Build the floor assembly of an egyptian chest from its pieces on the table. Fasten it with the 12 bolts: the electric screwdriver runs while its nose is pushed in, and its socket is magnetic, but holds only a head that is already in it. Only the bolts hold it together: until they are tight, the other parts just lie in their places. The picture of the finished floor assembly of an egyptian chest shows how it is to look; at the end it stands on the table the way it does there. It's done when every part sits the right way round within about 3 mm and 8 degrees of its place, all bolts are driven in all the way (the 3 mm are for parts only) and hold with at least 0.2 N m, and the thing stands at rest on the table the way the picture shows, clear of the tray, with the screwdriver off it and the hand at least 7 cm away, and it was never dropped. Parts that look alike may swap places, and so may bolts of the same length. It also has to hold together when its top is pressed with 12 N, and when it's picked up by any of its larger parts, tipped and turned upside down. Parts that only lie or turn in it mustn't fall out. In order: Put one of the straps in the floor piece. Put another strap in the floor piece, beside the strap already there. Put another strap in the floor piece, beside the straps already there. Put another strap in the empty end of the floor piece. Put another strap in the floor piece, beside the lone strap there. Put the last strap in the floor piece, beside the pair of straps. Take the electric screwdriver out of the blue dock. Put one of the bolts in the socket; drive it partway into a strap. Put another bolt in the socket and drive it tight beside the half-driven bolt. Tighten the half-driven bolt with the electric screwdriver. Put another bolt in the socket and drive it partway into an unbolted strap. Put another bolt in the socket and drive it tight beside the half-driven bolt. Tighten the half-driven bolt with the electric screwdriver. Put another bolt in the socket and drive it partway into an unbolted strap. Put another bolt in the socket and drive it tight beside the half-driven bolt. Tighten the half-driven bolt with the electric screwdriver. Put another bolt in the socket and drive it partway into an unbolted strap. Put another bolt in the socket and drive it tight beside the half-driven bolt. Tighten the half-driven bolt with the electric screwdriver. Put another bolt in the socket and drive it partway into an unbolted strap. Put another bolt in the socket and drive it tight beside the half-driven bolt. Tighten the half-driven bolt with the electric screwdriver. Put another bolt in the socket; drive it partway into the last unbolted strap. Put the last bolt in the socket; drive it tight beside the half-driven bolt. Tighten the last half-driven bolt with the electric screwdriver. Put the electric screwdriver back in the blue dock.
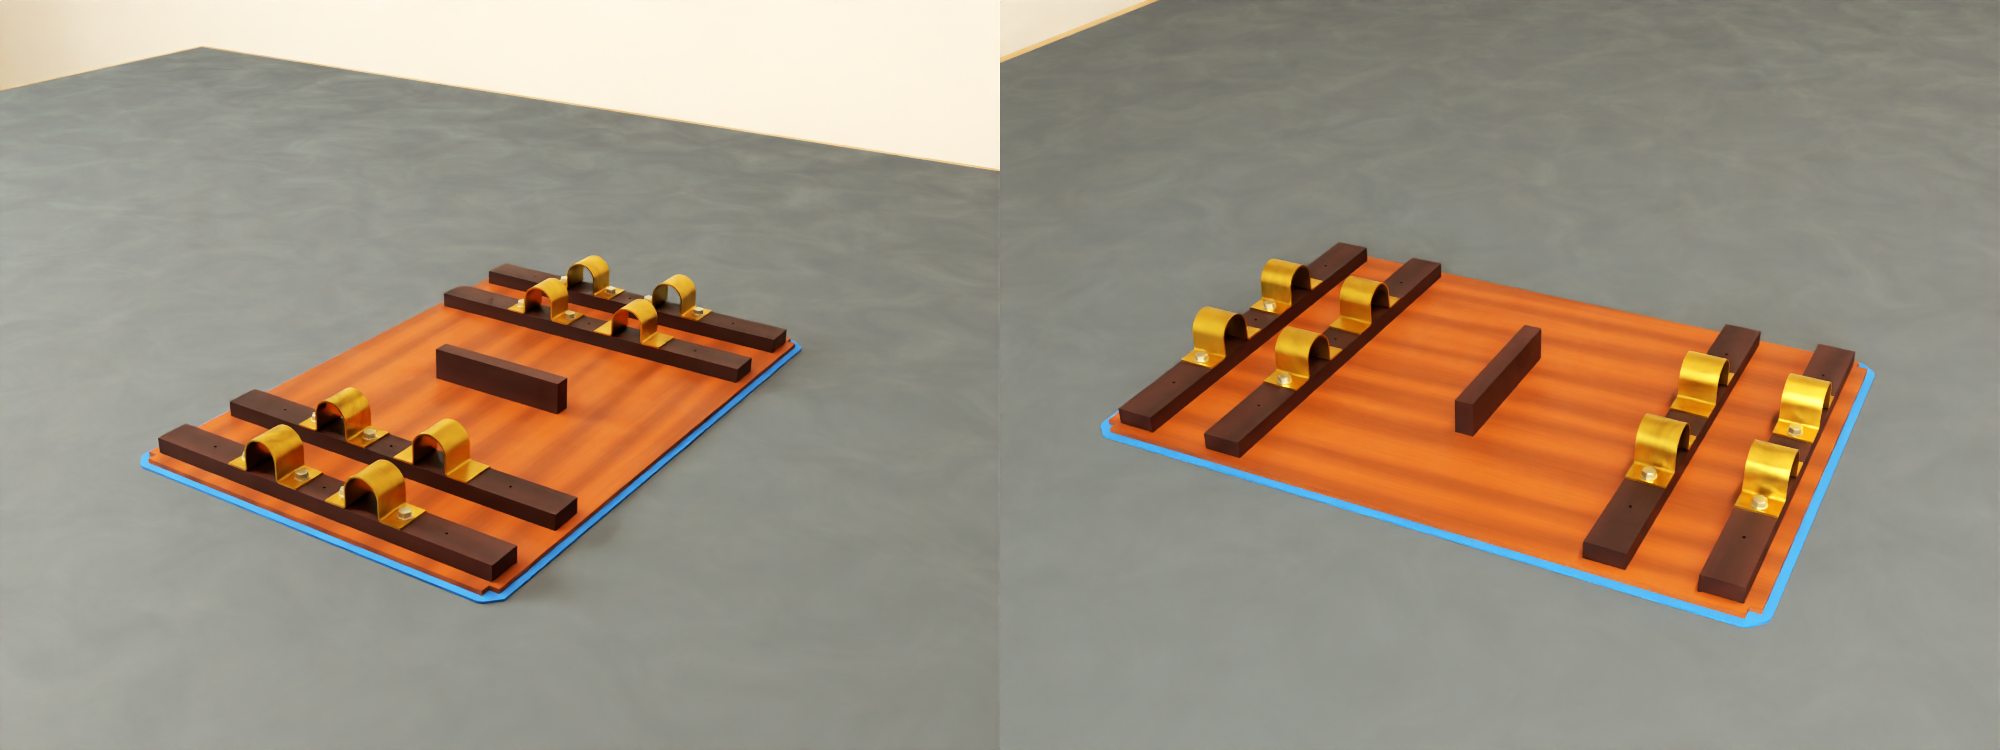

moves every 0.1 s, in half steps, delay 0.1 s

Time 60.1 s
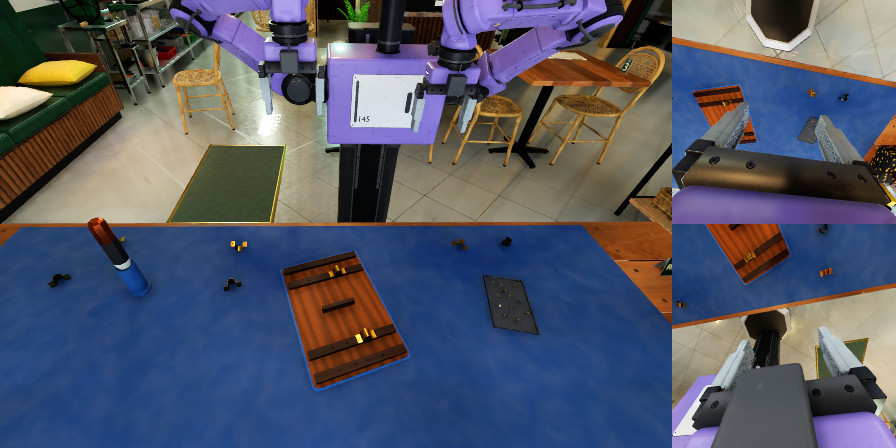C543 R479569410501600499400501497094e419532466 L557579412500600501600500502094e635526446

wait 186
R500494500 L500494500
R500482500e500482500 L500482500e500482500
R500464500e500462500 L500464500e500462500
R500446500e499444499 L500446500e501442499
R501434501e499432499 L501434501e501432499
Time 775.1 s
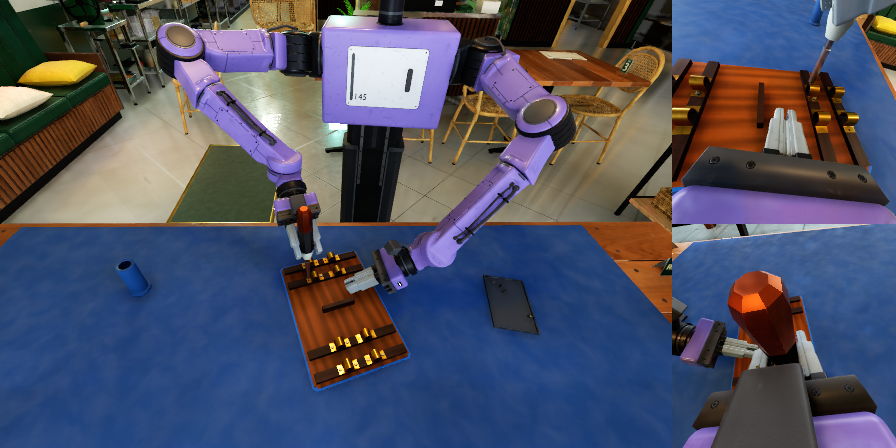C543 R487628361530551420406500465035e414549442 L509654361412546486484500599004e607568401

R500506500
R500504500
R499504501
R500502503
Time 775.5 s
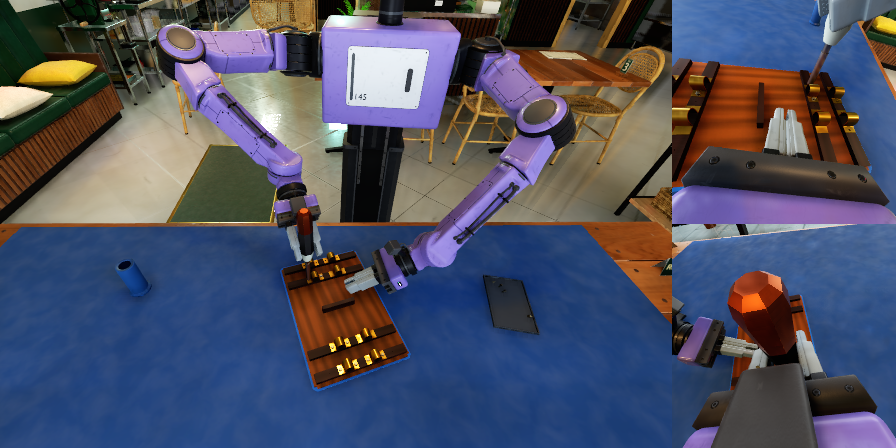C543 R487629361530551420406500465035e414550441 L509654361412546486484500599004e607568401

hold
hold
hold
hold
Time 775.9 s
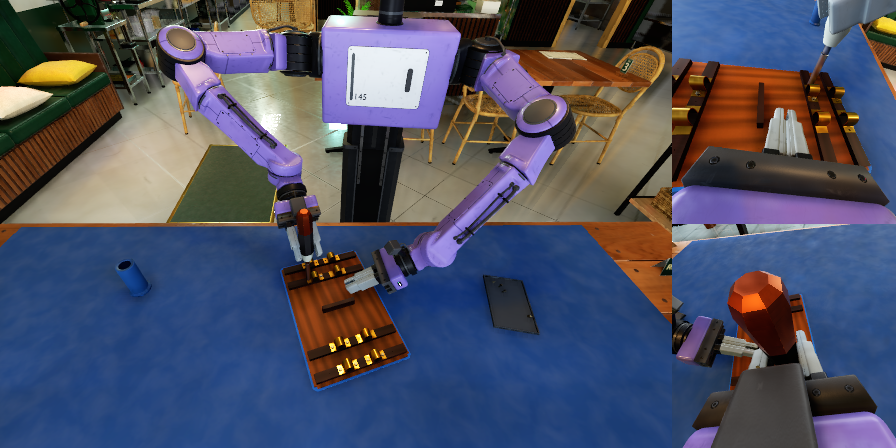C543 R487629361530551420406500465035e414550441 L509654361412546486484500599004e607568401

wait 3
R500500500
R500504500
hold
R501502499
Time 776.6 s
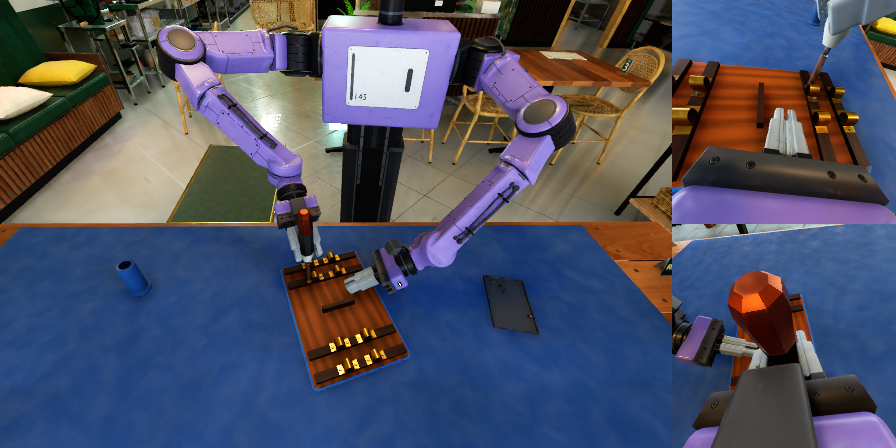C543 R487629361530551420406500465035e414550441 L509654361412546486484500599004e607568401

hold
R500502497
R501502496
hold
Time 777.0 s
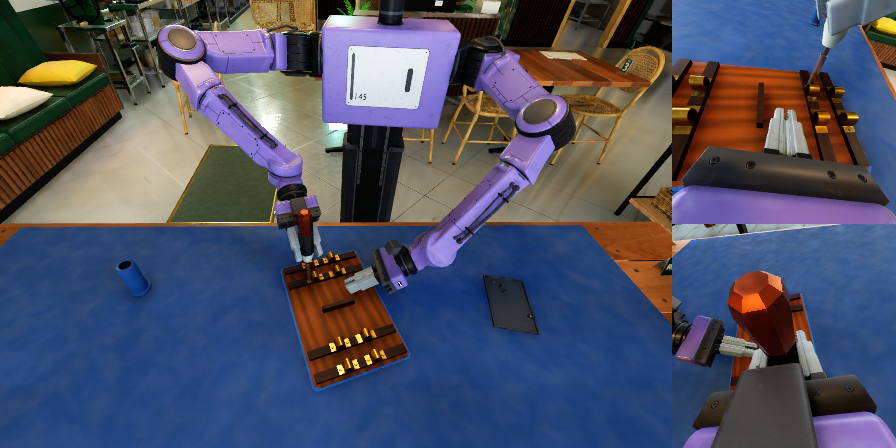C543 R488629361530552420406500465035e414550441 L509654361412546486484500599004e607568401

R501502496
hold
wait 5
R500502500
R499502504
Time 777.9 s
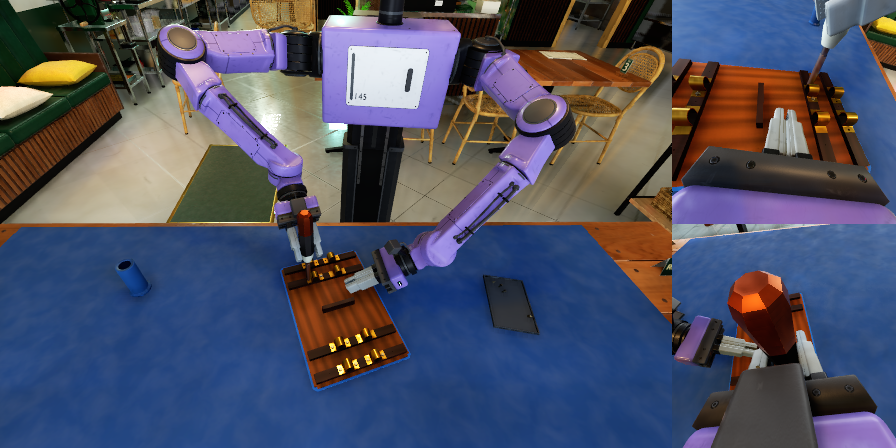C543 R488629361530552420406500465035e415550440 L509654361412546486484500599004e607568401

R499502507
hold
R497504506
R497504506
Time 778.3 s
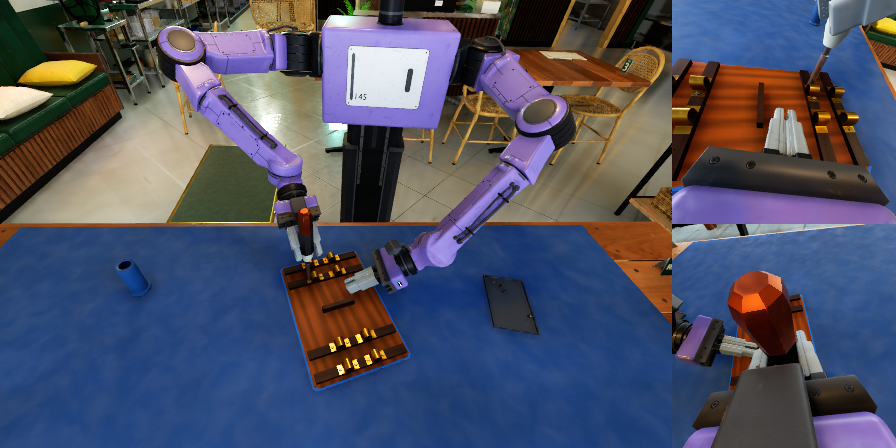C543 R487629361530550419406500465035e414550441 L509654361412546486484500599004e607568401

hold
hold
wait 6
R501506501
R501506499
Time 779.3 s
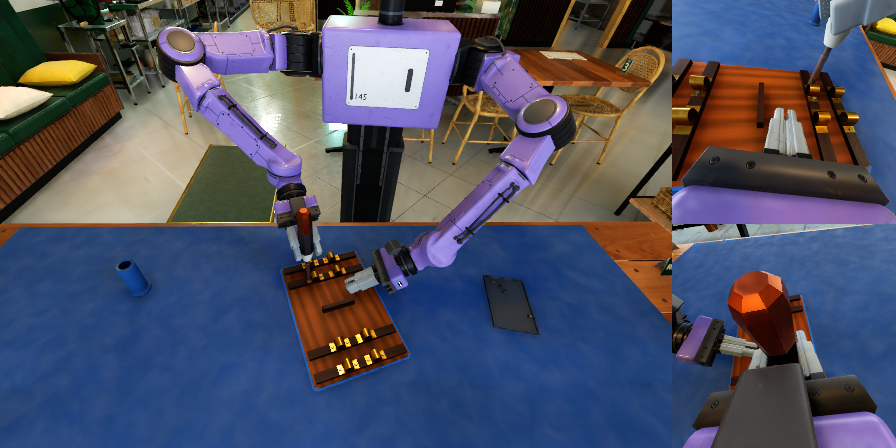C543 R487629362531550419406500465035e413551442 L509654361412546486484500599004e607568401

R501508499 L500502500
R500508500 L500506500
R500510500 L500510500
R500512500 L497510500
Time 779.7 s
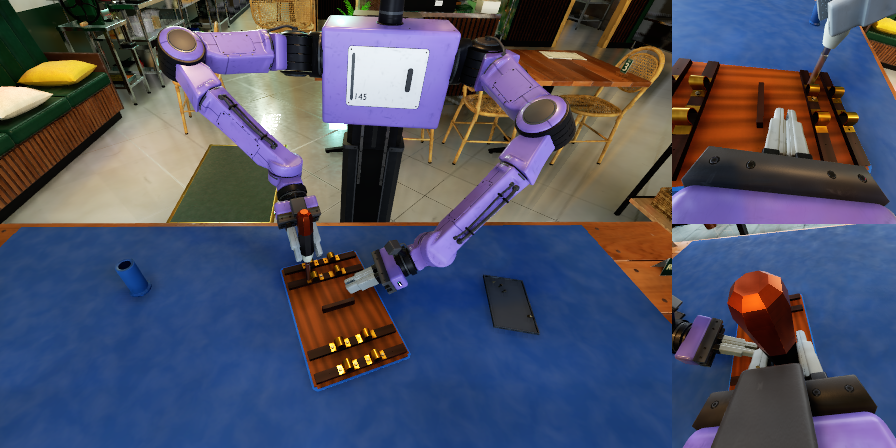C543 R487630361530551419406500465035e414551441 L509655361412546486484500599004e607569401

L499510499
L499510499
hold
L500506500
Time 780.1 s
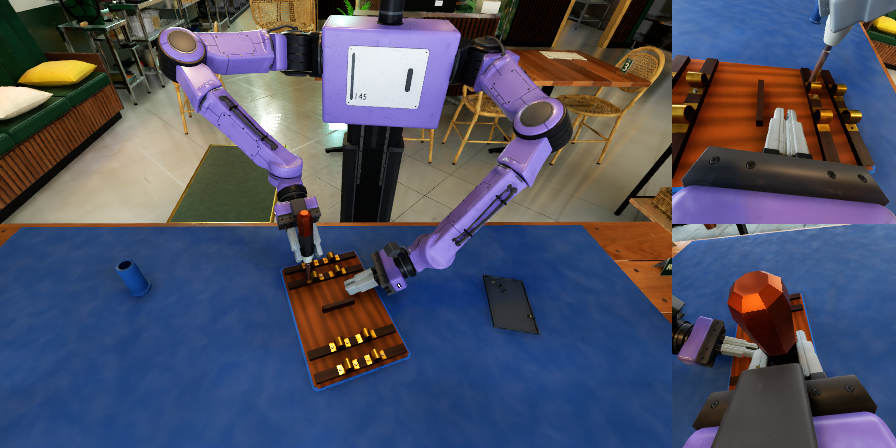C543 R487630361530551419406500465035e414551441 L509656361412546486484500599004e607570401

L500506500
hold
hold
L500508497
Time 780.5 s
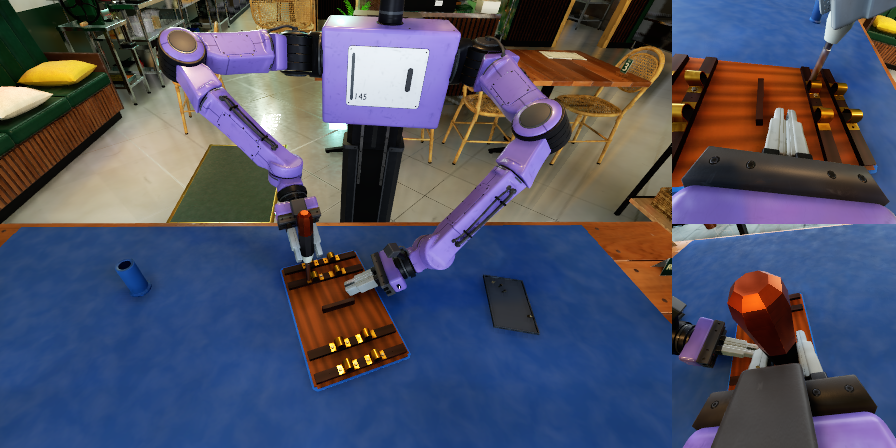C543 R488630361530550419406500465035e414551441 L509657361412546486484500599004e607570401

hold
hold
L500508500
hold
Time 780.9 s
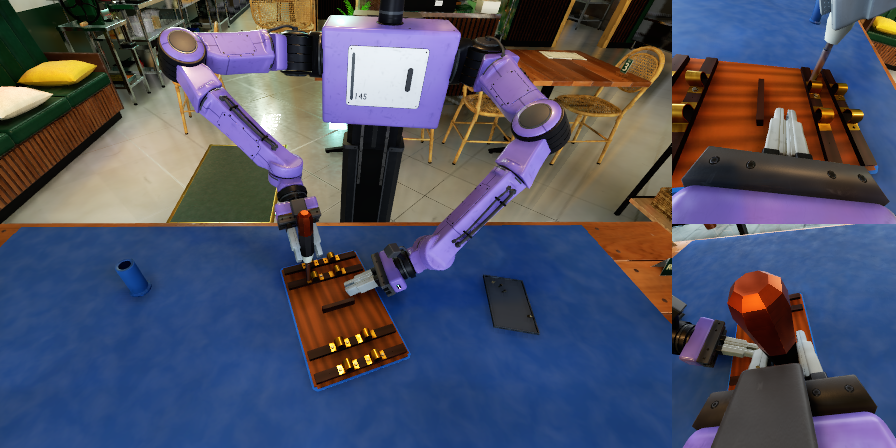C543 R488630361530550419406500465035e414551441 L509657361412545486484500599004e606571401

hold
hold
hold
hold
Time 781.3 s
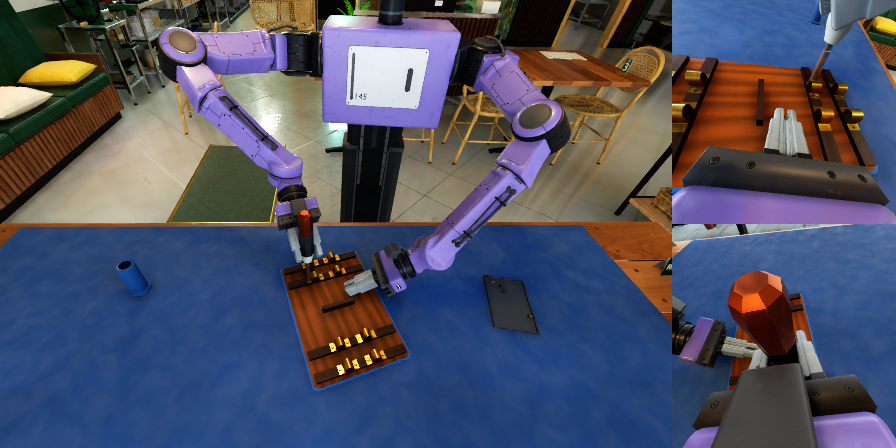C543 R488630361530551419406500465035e414551441 L509657361412545485484500599004e606571401

R500508500
hold
R500510500
hold
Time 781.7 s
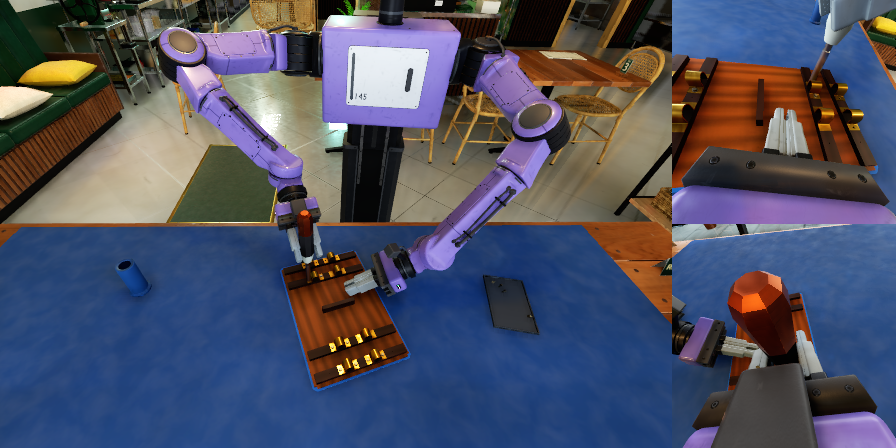C543 R488631361530550419406500465035e414551440 L509657361412545485484500599004e607571401

hold
hold
hold
hold
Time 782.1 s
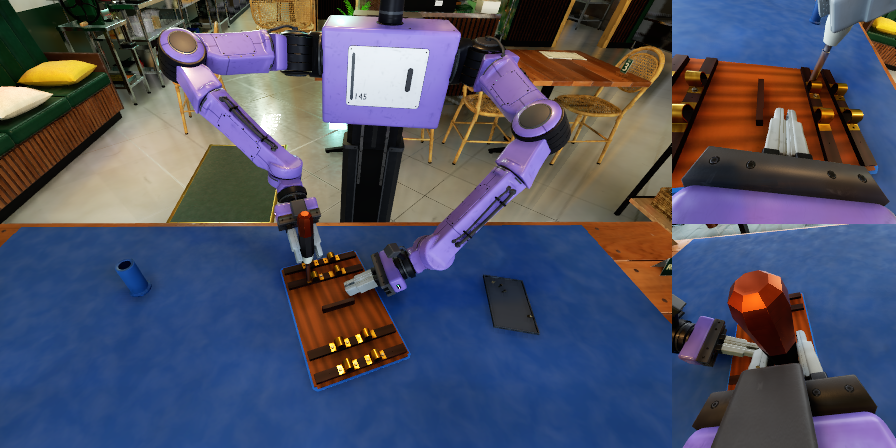C543 R488631361531551419406500465035e414551440 L509657361412545486484500599004e607571401

hold
R500508500
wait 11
R500502500
R500496500
R500488500e497494506
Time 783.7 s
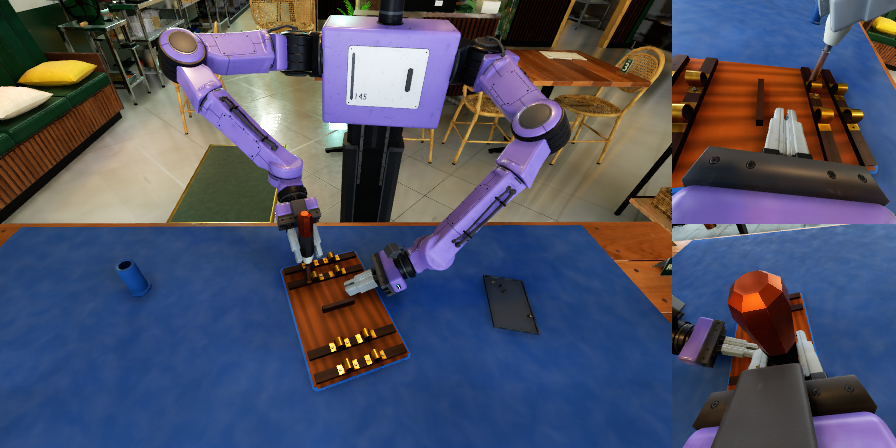C543 R488630361530551419406500465035e414551440 L509657361412545486484500599004e607571401

R500482500
R500472500
R501466501
R508470503
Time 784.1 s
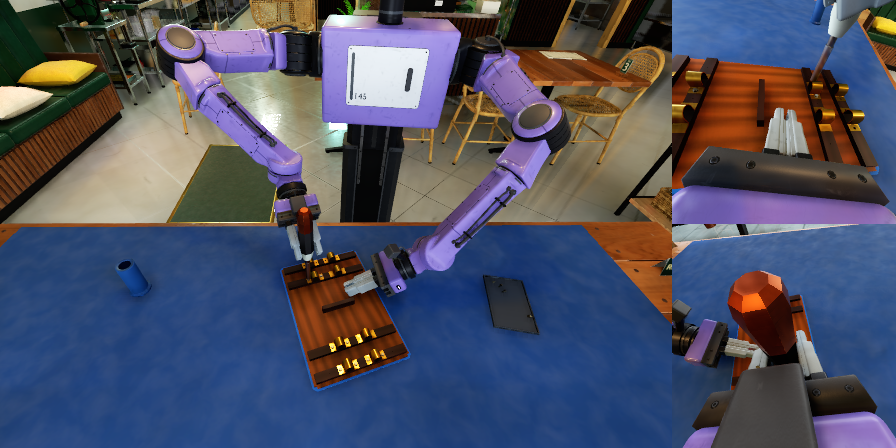C543 R487627361530551420406500465035e414549442 L509657360412545486484500599004e606571401

R517478506
R530488507
R537498512499500501500
R537504512
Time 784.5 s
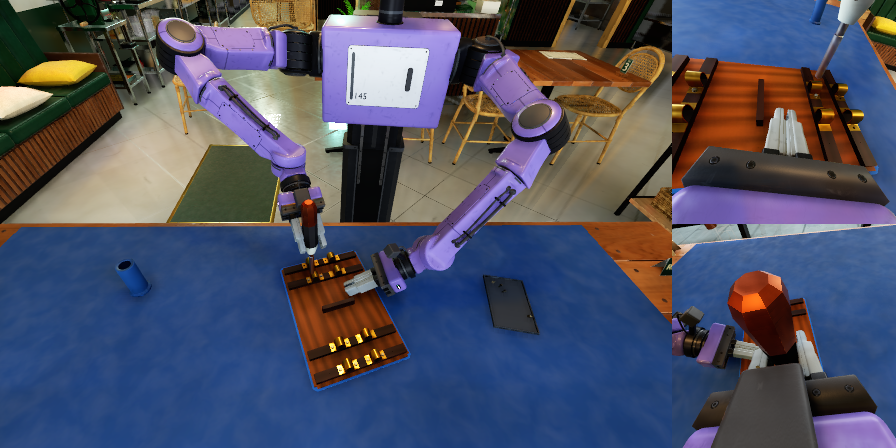C543 R492624363530551419406500465035e415546440 L509657360412545486484500599004e606571401

R530504510
R517502506
hold
hold
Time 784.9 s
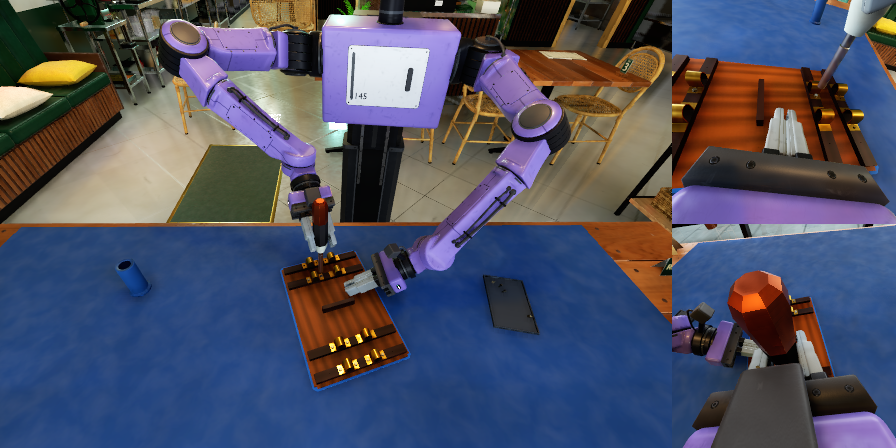C543 R495625364530551419406500465035e418547437 L509657360412545486484500599004e606571401

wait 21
R500500500
R501504499
R503508500e501510496
R503512500
R501512501
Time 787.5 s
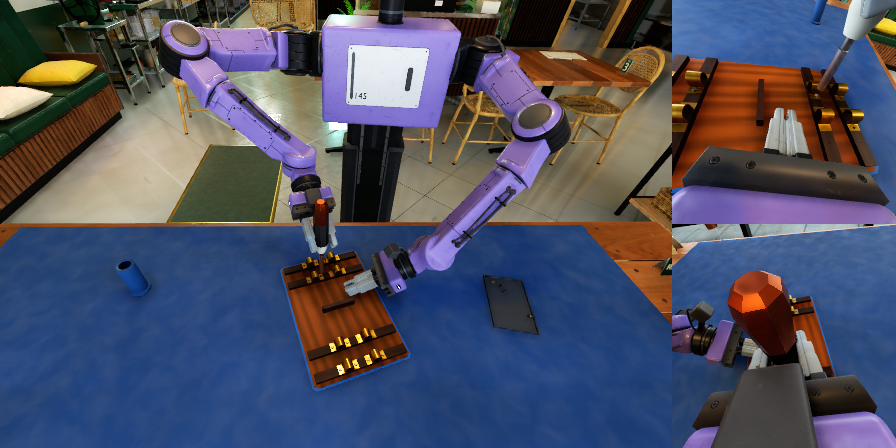C543 R496626364530551419406500465035e418548437 L509657360412545486484500599004e606570401

R500512500
R499508501
R500508500
R500506500
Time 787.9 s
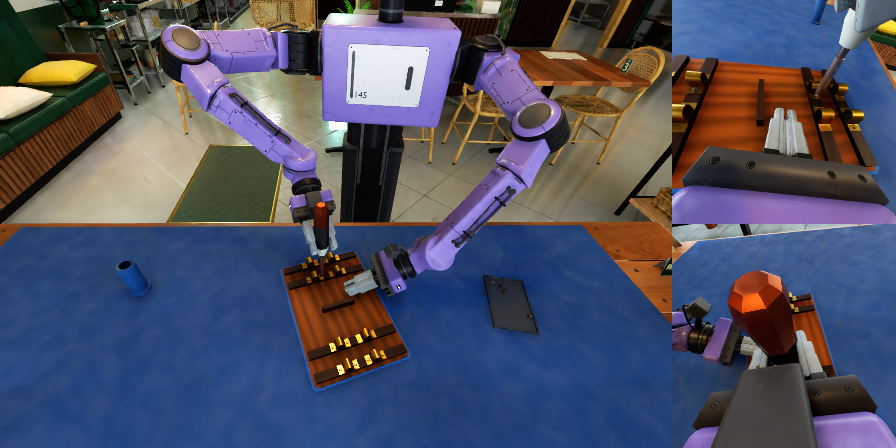C543 R496628364530551419406500465035e418549436 L509657360412545486484500599004e606570401

R499506499
R499506499
R499506499
R500506500
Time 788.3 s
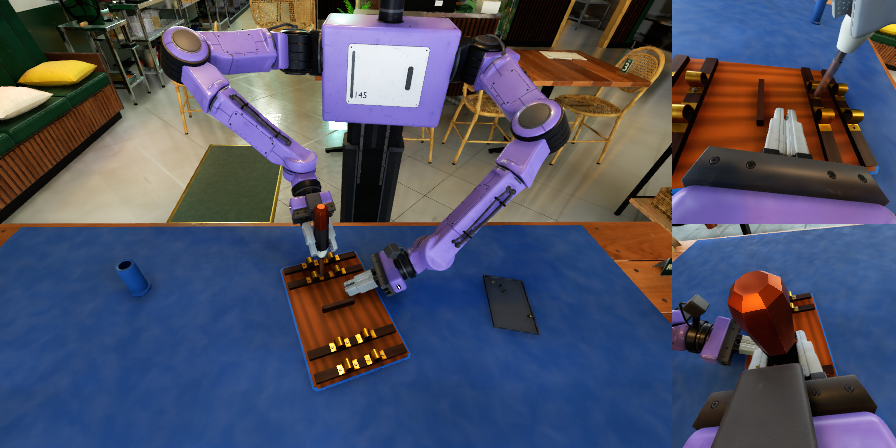C543 R496629364530551419406500465035e418550436 L509657360412545486484500599004e606570401

hold
hold
hold
hold
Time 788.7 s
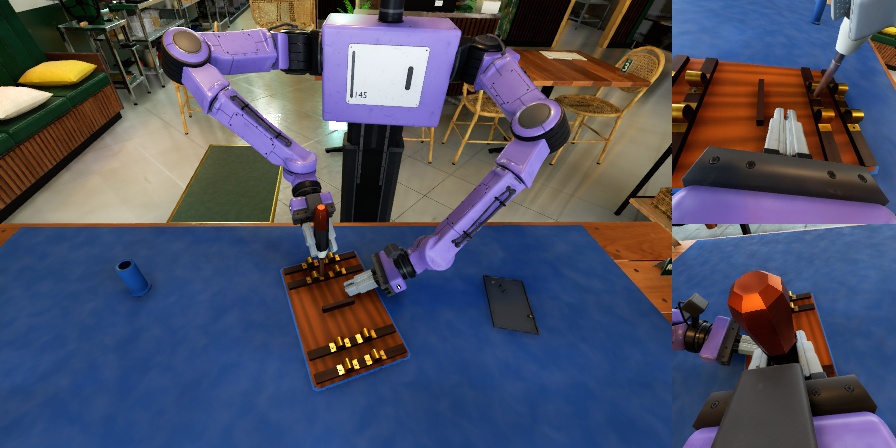C543 R496629364530550419406499465035e418550436 L509657360412545486484500599004e606570401

hold
hold
hold
R500504500
